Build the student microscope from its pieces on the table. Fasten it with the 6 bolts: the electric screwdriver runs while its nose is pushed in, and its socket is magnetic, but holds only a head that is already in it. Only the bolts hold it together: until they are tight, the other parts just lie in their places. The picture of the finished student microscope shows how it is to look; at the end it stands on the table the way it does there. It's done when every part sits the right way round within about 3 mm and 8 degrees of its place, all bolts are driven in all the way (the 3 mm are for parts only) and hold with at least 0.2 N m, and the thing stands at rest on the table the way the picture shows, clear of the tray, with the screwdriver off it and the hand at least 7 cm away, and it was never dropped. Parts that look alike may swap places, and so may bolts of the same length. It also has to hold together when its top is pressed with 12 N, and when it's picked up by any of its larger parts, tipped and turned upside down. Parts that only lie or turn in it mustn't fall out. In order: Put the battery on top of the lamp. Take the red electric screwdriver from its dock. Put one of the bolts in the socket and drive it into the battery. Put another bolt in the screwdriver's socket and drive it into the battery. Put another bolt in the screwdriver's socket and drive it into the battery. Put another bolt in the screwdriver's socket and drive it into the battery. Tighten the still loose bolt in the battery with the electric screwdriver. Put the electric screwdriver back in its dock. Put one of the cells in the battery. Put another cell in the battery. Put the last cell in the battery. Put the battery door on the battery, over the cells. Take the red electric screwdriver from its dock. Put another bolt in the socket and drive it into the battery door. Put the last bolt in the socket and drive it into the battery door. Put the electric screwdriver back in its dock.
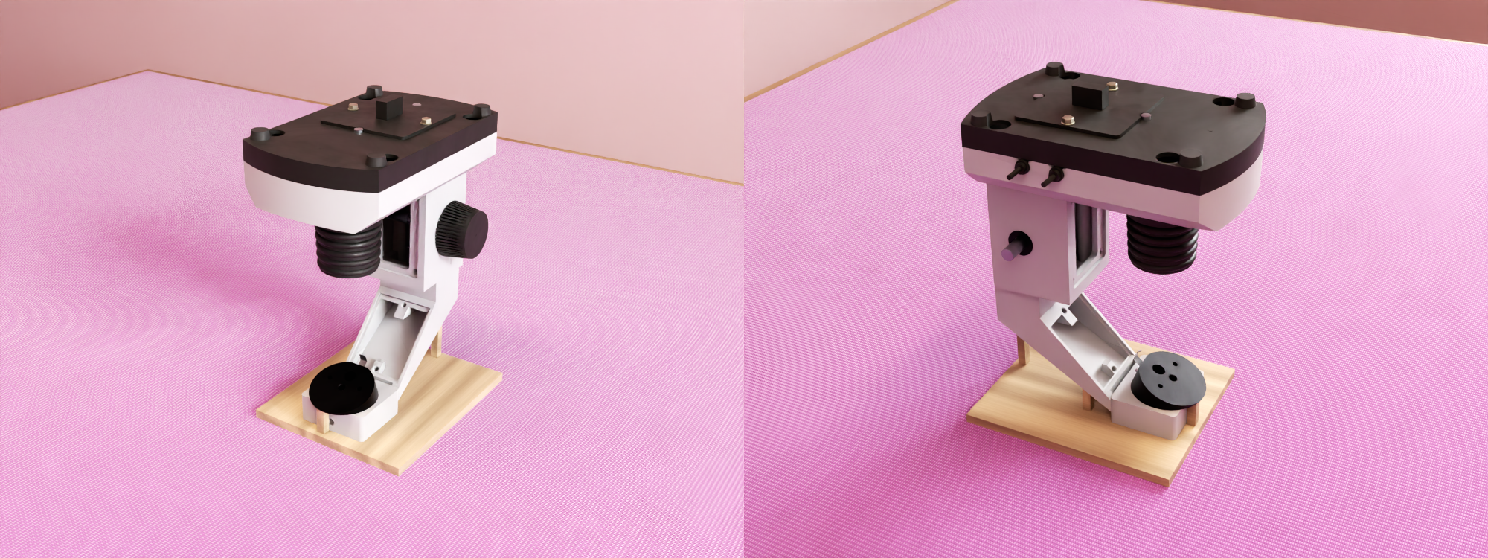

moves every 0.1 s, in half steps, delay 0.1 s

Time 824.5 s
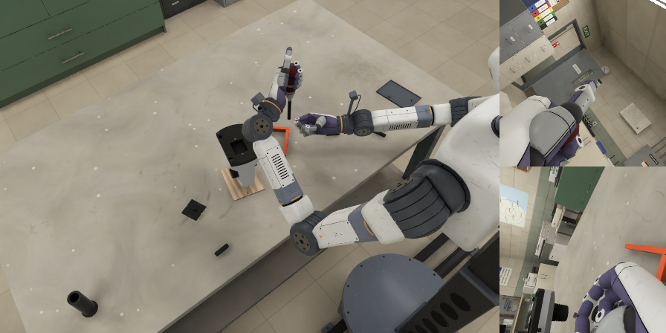C555 R525751464420476444439530574000t518540606i519553607m506544568r490542560l479540555e657744466 L533686461595482527530515406000t568406579i522461576m505465571r489469565l471457573e531747368

R467482473519498539500
R473484476520498537500
R476482481520498534500
R481482483517500526500
R482482484511500518500
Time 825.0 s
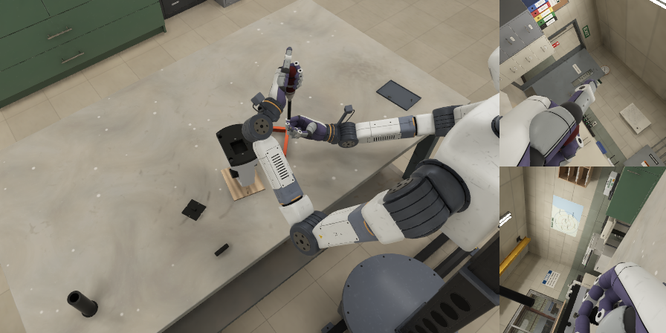C555 R519746458431464437434497575000t518540606i519553607m506544568r490542560l479540555e644745461 L533686461595482527530515406000t568406579i522461576m505465571r489469565l471457573e531747368

R489488488
hold
R500498500500500500500
hold
hold
hold
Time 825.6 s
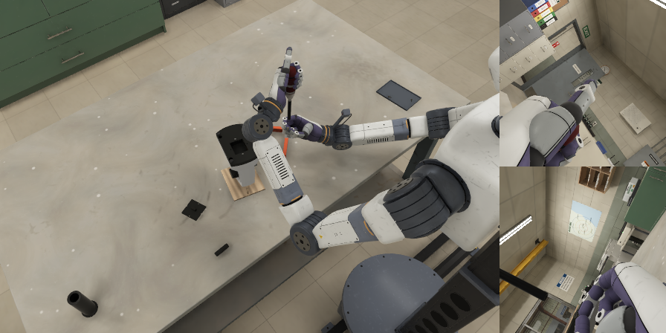C555 R517744457433462436434491575000t518540606i519553607m506544568r490542560l479540555e642745460 L533686461595482527530515406000t568406579i522461576m505465571r489469565l471457573e531747368

Rt501502499
hold
hold
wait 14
Rt500502499
hold
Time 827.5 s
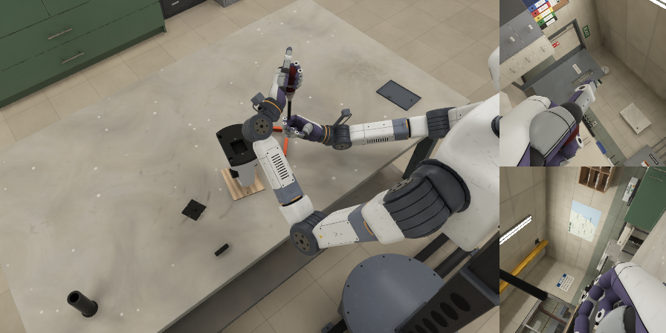C555 R517744457433462436434491575000t519540606i519553607m506544568r490542560l479540555e642745460 L533686461595482527530515406000t568406579i522461576m505465571r489469565l471457573e531747368

hold
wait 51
Rt499502500
hold
hold
Rt500501499
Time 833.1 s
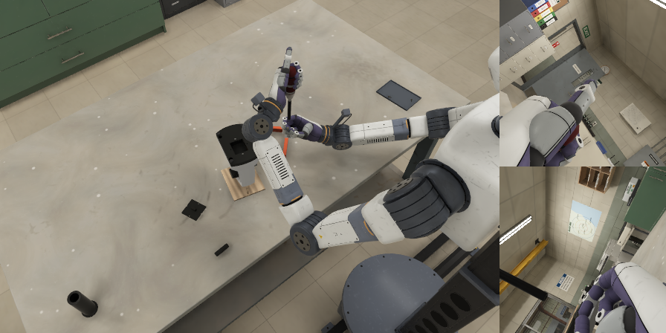C555 R517744457433462436434491575000t518541606i519553608m506544568r490542560l479540555e642745460 L533686461595482527530515406000t568406579i522461576m505465571r489469565l471457573e531747368

hold
hold
hold
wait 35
Rt501502499
R500496500497496506500
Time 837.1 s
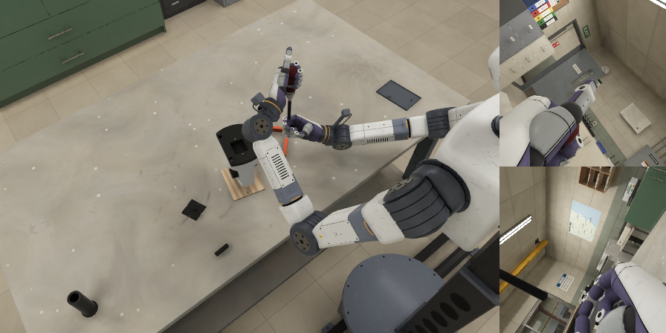C555 R517744457433462436434491575000t518540606i519553607m506544568r490542560l479540555e642745460 L533686461595482527530515406000t568406579i522461576m505465571r489469565l471457573e531747368

R501488501493490510500
R501480501488482516500
R502474504484478521500
R502474504484476521500
R500474503485480519500
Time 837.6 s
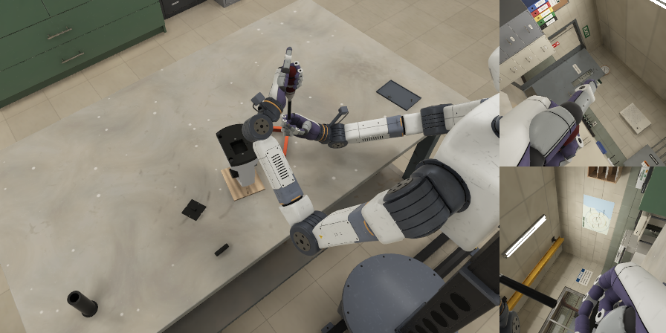C555 R518739457448448432426489566000t519540606i519553607m506544568r490542560l479540555e635742461 L533686461595482527530515406000t568406579i522461576m505465571r489469565l471457573e531747368

R501476501491486513500
R501480499
R501486501499498501500
hold
hold
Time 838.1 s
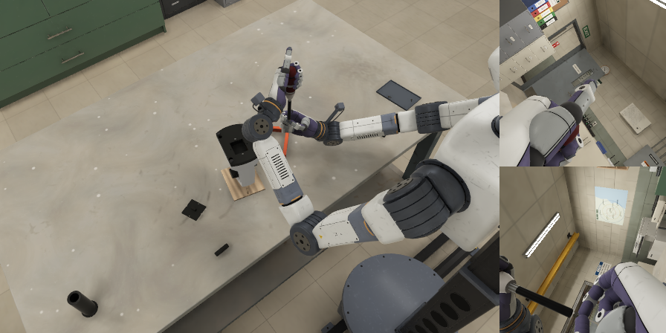C555 R518735457455442432422487562000t519540606i519553607m506544568r490542560l479540555e632740462 L533686461595482527530515406000t568406579i522461576m505465571r489469565l471457573e531747368

hold
hold
hold
hold
hold
hold
hold
hold
hold
hold
hold
hold
hold
hold
hold
hold
hold
hold
hold
hold
hold
hold
hold
hold
hold
hold
hold
hold
Rt500502499
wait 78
R501498499499504499500
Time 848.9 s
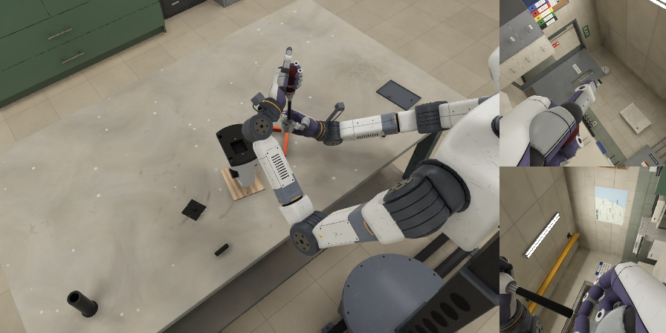C555 R518735457455442432422487562000t518540606i519553607m506544568r490542560l479540555e632740462 L533686461595482527530515406000t568406579i522461576m505465571r489469565l471457573e531747368

R501496499496508499500
R504494498496512499500
R503494500496512499500
R501496499496512496500
R500496500496510496500
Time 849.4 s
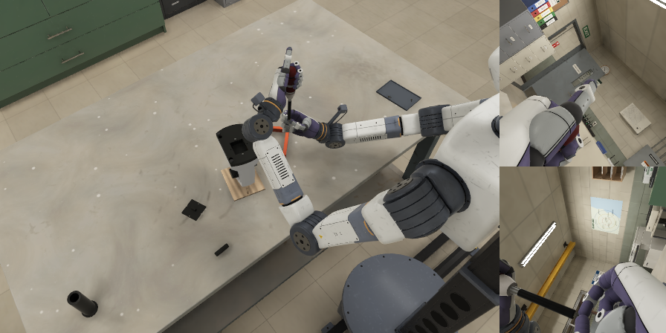C555 R518734457449441438428491568000t518540606i519553607m506544568r490542560l479540555e636743460 L533686461595482527530515406000t569406579i522461576m505465571r489469565l471457573e531747368

hold
R499496499499504499500
hold
R497496497501502499500
R497498497503500497500
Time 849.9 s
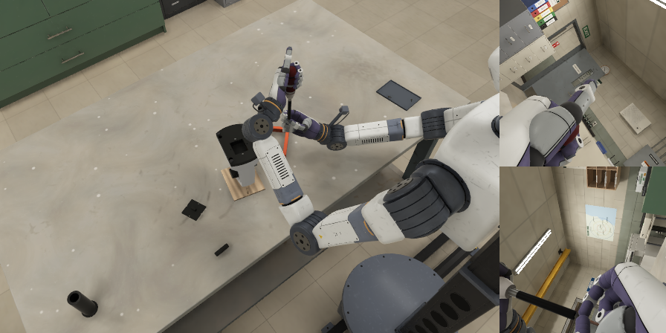C555 R518733457446441440430493571000t518540606i519553607m506544568r490542560l479540555e637744458 L533685461595482527530515406000t569406579i522461576m505465571r489469565l471457573e531747368

R499498499503500494500
R500498500504500493500
R503496503507500490500
R504496501507500490500
R504496501507500490500
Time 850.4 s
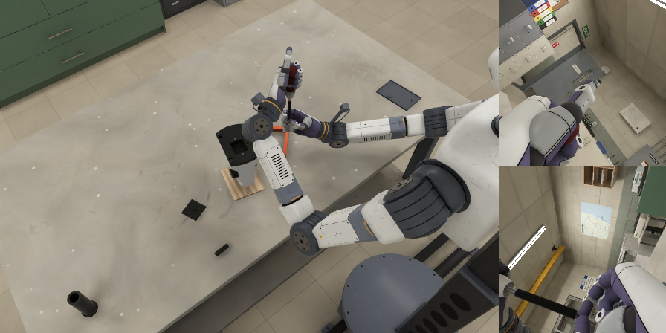C555 R518733457442447438429495571000t518540606i519553607m506544568r490542560l479540555e640744461 L533685461595482527530516406000t569406579i522461576m505465571r489469565l471457573e531747368

R501500499504500493500
R501504499
R500508500
R500516500
R500532500
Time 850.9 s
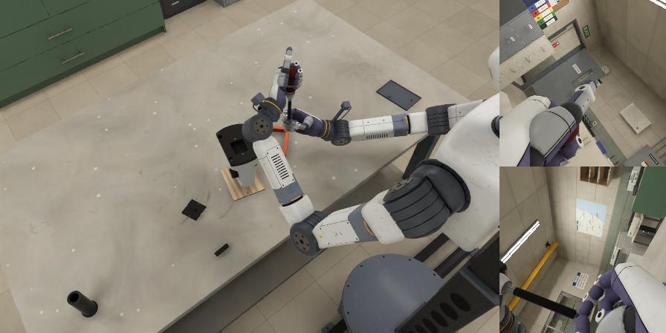C555 R518735457440450437429496571000t518540606i519553607m506544568r490542560l479540555e641744462 L533686461595482527530515406000t569406579i522461576m505465571r489469565l471457573e531747368

R500544500
R501548501
R500540500
hold
R500508500
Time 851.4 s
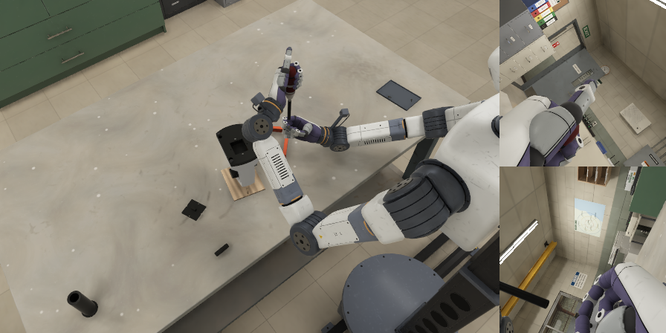C555 R518744457440450437429496571000t518540606i519553607m506544568r490542560l479540555e639744459 L533686461595482527530515406000t569406579i522461576m505465571r489469565l471457573e531747368

hold
hold
hold
hold
R501500499
hold
hold
hold
hold
hold
R500500500
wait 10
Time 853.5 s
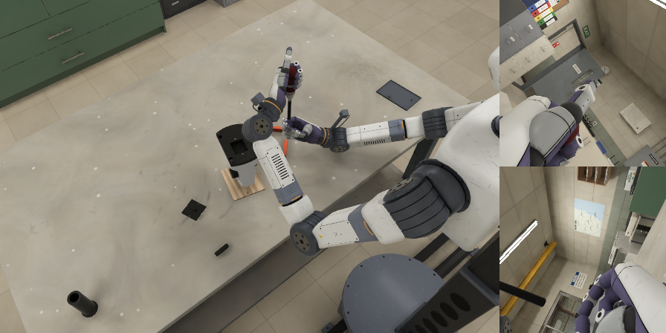C555 R518744457440450437429496571000t518540606i519553607m506544568r490542560l479540555e639744459 L533686461595482527530515406000t569406579i522461576m505465571r489469565l471457573e531747368

hold
hold
hold
hold
hold
hold
hold
hold
hold
hold
hold
hold
hold
hold
hold
hold
hold
hold
hold
hold
hold
hold
hold
hold
hold
hold
hold
hold
hold
hold
hold
hold
hold
hold
hold
hold
hold
hold
hold
hold
hold
hold
hold
hold
hold
hold
hold
hold
hold
hold
hold
hold
hold
hold
hold
hold
hold
hold
hold
hold
hold
hold
hold
Ri500499499
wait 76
R500494500504498498500
R500486500510492498500
R501476501517486496500
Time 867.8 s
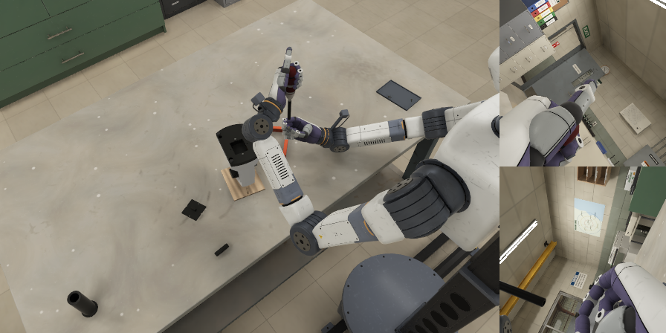C555 R518743457440452436429495570000t518541606i519553607m506544568r490542560l479540555e639743461 L533686461595482527530515406000t569406579i522461576m505465571r489469565l471457573e531747368

R500470503522480496500
R502470504521480495500
R501470501520482496500
R503476500513488498500
R500480500507494498500
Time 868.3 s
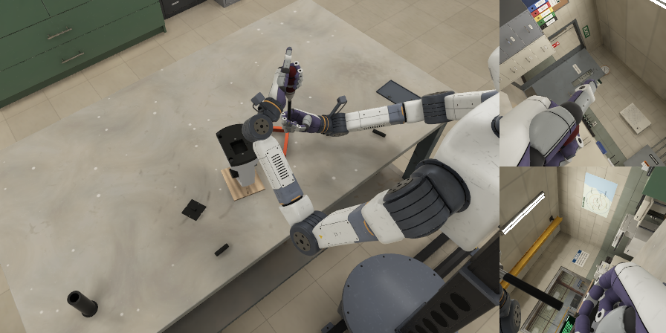C555 R518737457449465421419488558000t518541606i519553607m506544568r490542560l479540555e638734471 L533686461595482527530515406000t569406579i522461576m505465571r489469565l471457573e531747368

R500488500
hold
R500498500
hold
hold
hold
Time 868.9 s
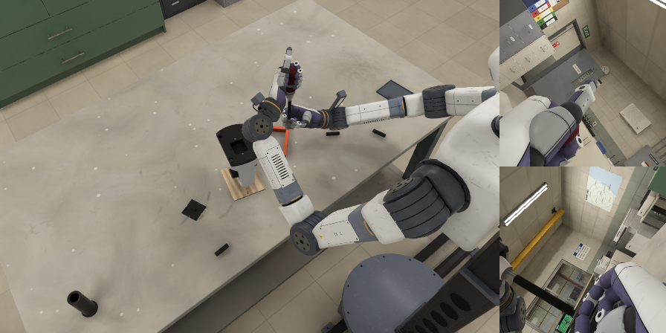C555 R518735457450466420418487556000t518541606i519553607m506544568r490542560l479540555e639733472 L533686461595482527530515406000t569406579i522461576m505465571r489469565l471457573e531747368

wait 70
Ri500499500
hold
hold
hold
hold
hold
hold
hold
hold
hold
hold
R500498500500504500500
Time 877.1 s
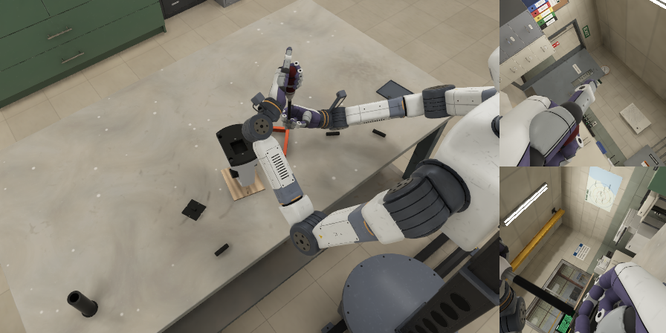C555 R518735457450466420418487556000t518541606i519553608m506544568r490542560l479540555e639733472 L533686461595482527530515406000t569406579i522461576m505465571r489469565l471457573e531747368

R500496500500508500500
R501496499499512499500
R501492499499512499500
R501494499499512499500
R500494500500512500500
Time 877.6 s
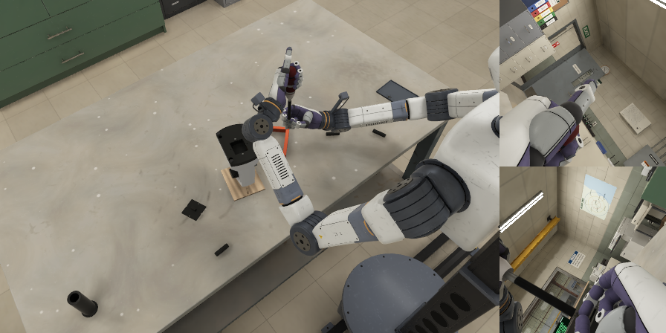C555 R518734457443466425423488563000t518541606i519553608m506544568r490542560l479540555e642737470 L533686461595482527530515406000t569406579i522461576m505465571r489469565l471457573e531747368

R499498499501510499500
R497498497i500498499
R497498497500502497500
R497498497 Lm500498494
R499498499500500497500
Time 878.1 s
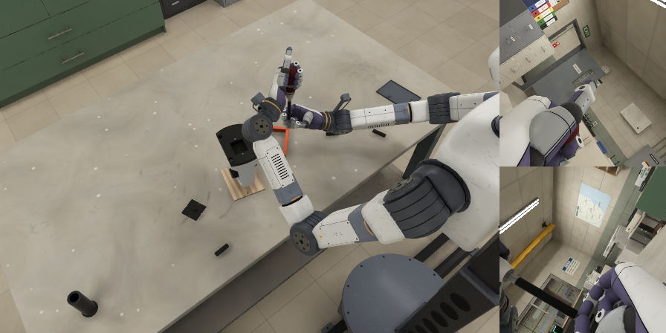C555 R517734457439467427426490566000t518540606i519553608m506544568r490542560l479540555e643738469 L533686461595482527530515406000t568406579i522461576m505465571r489469565l471457573e531747368

R499498499504500496500
R500496500505500494500 Lr500498495
R501496499505500491500
R503496500507500490500
R503496500507500490500
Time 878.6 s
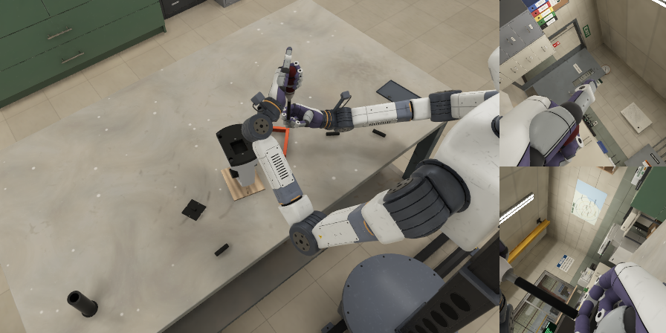C555 R517734457438473427426491566000t518540606i519553607m506544568r490542560l479540555e645737472 L533686461595483527530515406000t568406579i522461576m505465571r489470565l471457573e530747368

R501498501504500493500
R499502499501500496500
R499508499
R499514499
R500526500
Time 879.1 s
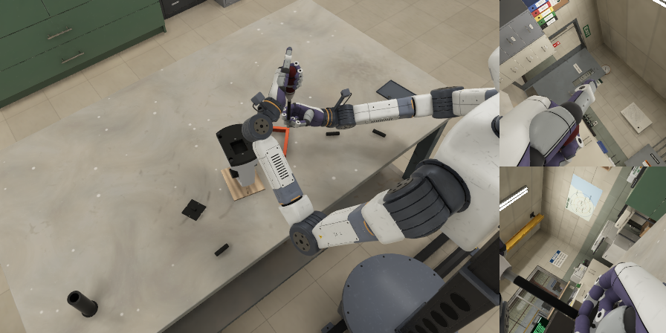C555 R517735457437477426425493566000t518540606i519553608m506544568r490542560l479540555e646736473 L533686461595482527530515406000t568406579i522461576m505465571r489470565l471457573e531747368

R501540501
R500546500
R499546499t499501500
R500500500
hold
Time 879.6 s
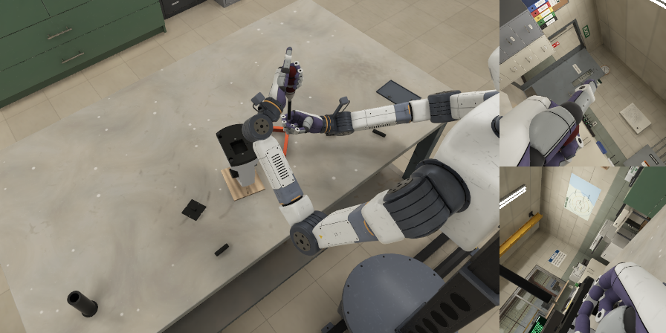C555 R517743457437477426425493566000t518541606i519552607m506544568r490542560l479540555e644738470 L533686461595482527530515406000t569406579i522462576m505465571r489470565l471457573e531747368

hold
hold
hold
hold
hold
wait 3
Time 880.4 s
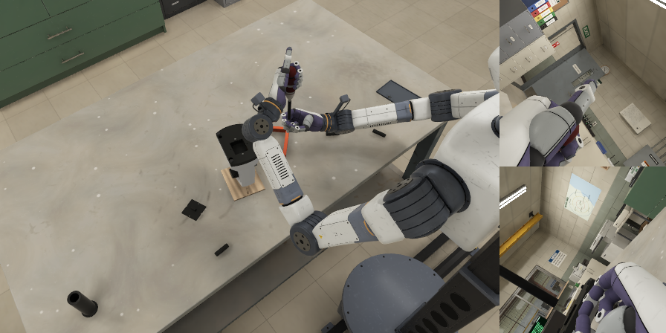C555 R517741457437477426425493566000t518541606i519552607m506544568r490542560l479540555e644737471 L533686461595482527530515406000t569406579i522462576m505465571r489470565l471457573e531747368

R500502500
R501514499
R500526497
R500524497
hold
hold
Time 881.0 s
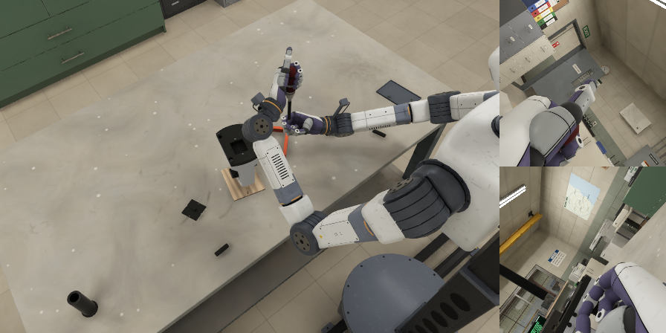C555 R517744457437477426425493566000t518541606i519552607m506544568r490542560l479540555e644738470 L533686461595482527530515406000t569406579i522462576m505465571r489470565l471457573e531747368

hold
hold
hold
hold
hold
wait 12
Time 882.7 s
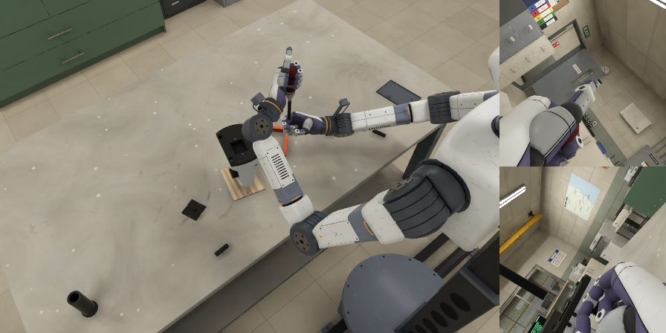C555 R517744457437477426425493566000t518541606i519552607m506544568r490542560l479540555e644738470 L533686461595482527530515406000t569406579i522462576m505465571r489470565l471457573e531747368

hold
hold
hold
hold
hold
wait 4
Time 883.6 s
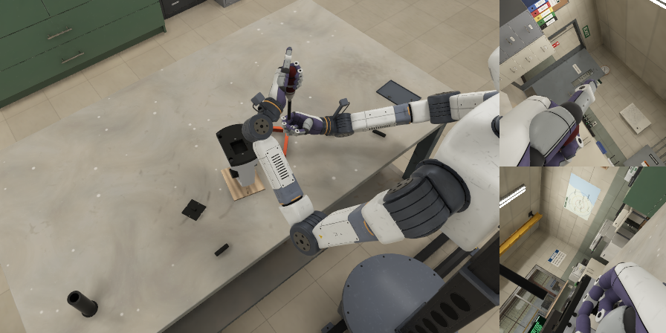C555 R517744457437477426425493566000t518541606i519552607m506544568r490542560l479540555e644738470 L533686461595482527530515406000t569406579i522462576m505465571r489470565l471457573e531747368

hold
hold
hold
hold
hold
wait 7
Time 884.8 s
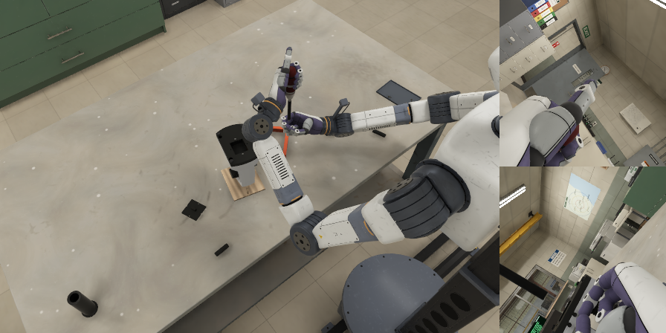C555 R517744457437477426425493566000t518541606i519552607m506544568r490542560l479540555e644738470 L533686461595482527530515406000t569406579i522462576m505465571r489470565l471457573e531747368

hold
hold
hold
hold
hold
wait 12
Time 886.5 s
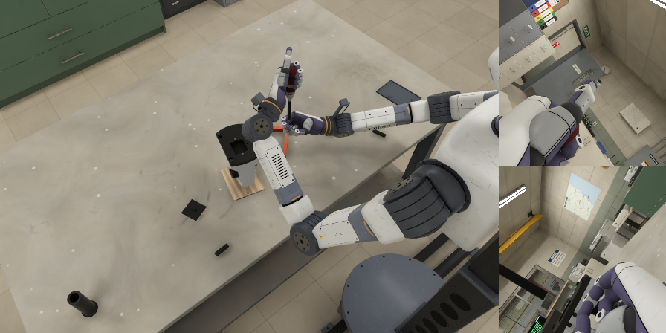C555 R517744457437477426425493566000t518541606i519552607m506544568r490542560l479540555e644738470 L533686461595482527530515406000t569406579i522462576m505465571r489470565l471457573e531747368

hold
hold
hold
hold
hold
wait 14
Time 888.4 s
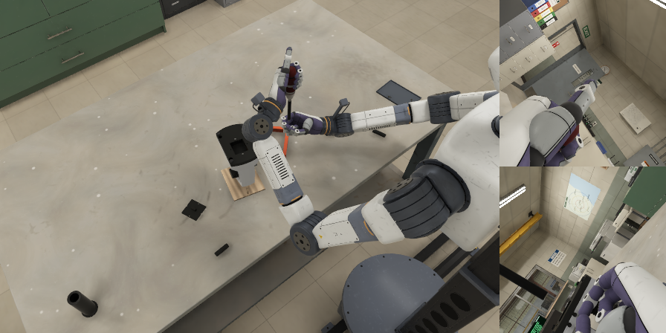C555 R517744457437477426425493566000t518541606i519552607m506544568r490542560l479540555e644738470 L533686461595482527530515406000t569406579i522462576m505465571r489470565l471457573e531747368

R500502500503502497500 L496496499
R497504500510504492500 L481490497
R492504500519506482500 L460486494
R482498500528510472500 L433486491
R469492499536514466500 L412490488
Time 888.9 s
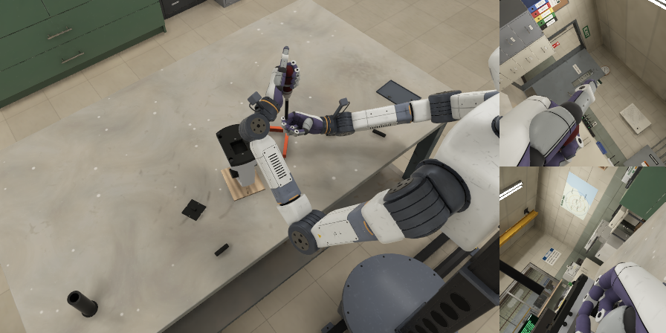C555 R516745457433488427427493568000t518541606i519552607m506544568r490542560l479540555e645736472 L528684460595482527530515406000t569406579i522462576m505465571r489470565l471457573e527745369

R456484495540516461500 L396494487
R444474493543516461500 L389500486
R436468491545516459500 L387502485
R433468488545518459500 L390504482
R434468486545518459500e410418513 L393506482
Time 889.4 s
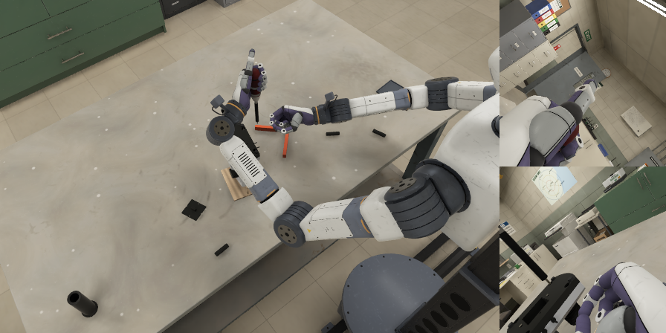C555 R504742456428533439434491574000t518541606i519552607m506544568r490542560l479540555e635724478 L503684457595482527530515406000t568406579i522462576m505466571r489470564l471457573e516735371

R443472486545518459500 L397512483
R456480490542518462500 L406518485500500500500
R468486490536518466500 L423524490
R484492494528514474500 L449526494
R493494496518508484500 L473520497
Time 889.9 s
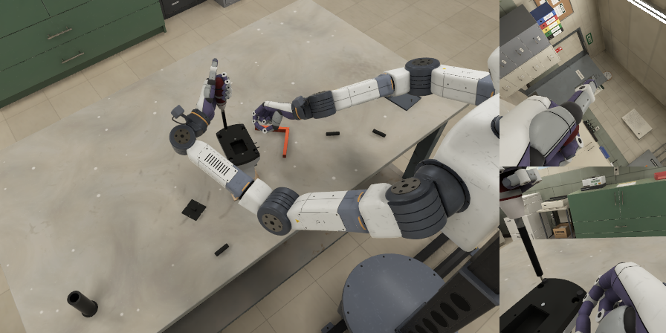C555 R493739455437570467441485580000t518541606i519552607m506544568r490542560l479540555e616709476 L480688454594481527530515406000t568406579i522461576m505466570r489470564l471457573e508723374

R500498500 Lm500498494
R500498500503502497500e494488500 L500502500499500501500
hold
L500500500
hold
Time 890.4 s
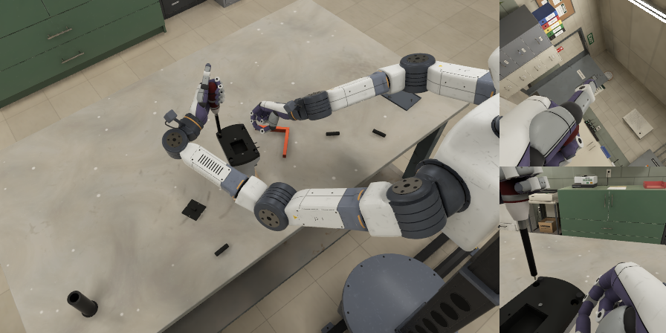C555 R492738455440575473443483580000t518541606i519552607m506544568r490542560l479540555e614706476 L478690454595481527530515406000t568406579i522462576m505466570r489470564l471457573e507722375

hold
hold
hold
hold
hold
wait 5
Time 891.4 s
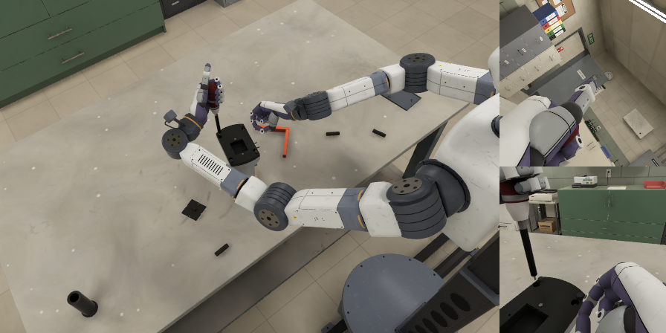C555 R492738455440575473443484580000t518541606i519552607m506544568r490542560l479540555e614706476 L478690454594481527530515406000t568406579i522462576m505466570r489470564l471457573e507722375

hold
hold
hold
hold
hold
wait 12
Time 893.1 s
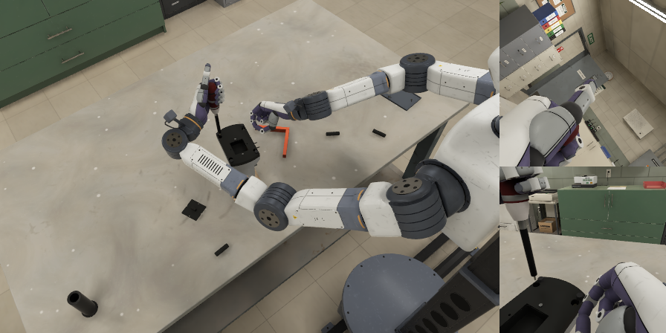C555 R492738455440575473443484580000t518541606i519552607m506544568r490542560l479540555e614706476 L478690454594481527530515406000t568406579i522462576m505466570r489470564l471457573e507722375

hold
hold
hold
hold
hold
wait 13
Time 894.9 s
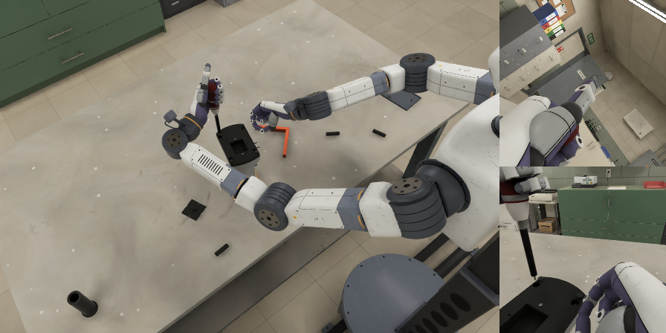C555 R492738455440575473443484580000t518541606i519552607m506544568r490542560l479540555e614706476 L478690454594481527530515406000t568406579i522462576m505466570r489470564l471457573e507722375

hold
hold
hold
hold
hold
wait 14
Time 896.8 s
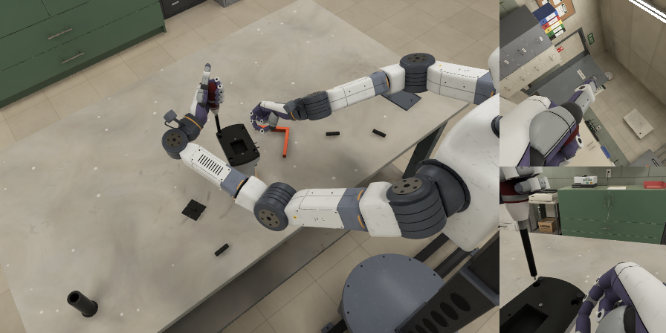C555 R492738455440575473443484580000t518541606i519552607m506544568r490542560l479540555e614706476 L478690454594481527530515406000t568406579i522462576m505466570r489470564l471457573e507722375

hold
hold
hold
hold
hold
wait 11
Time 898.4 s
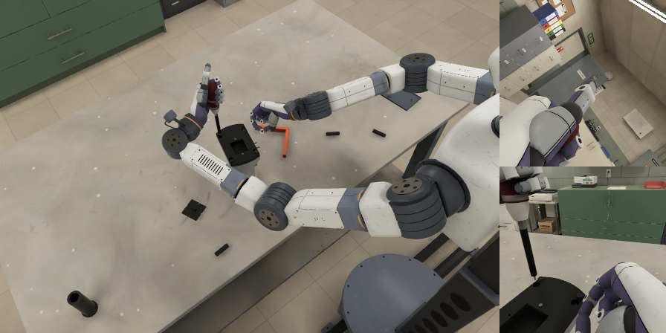C555 R492738455440575473443484580000t518541606i519552607m506544568r490542560l479540555e614706476 L478690454594481527530515406000t568406579i522462576m505466570r489470564l471457573e507722375

hold
hold
hold
hold
hold
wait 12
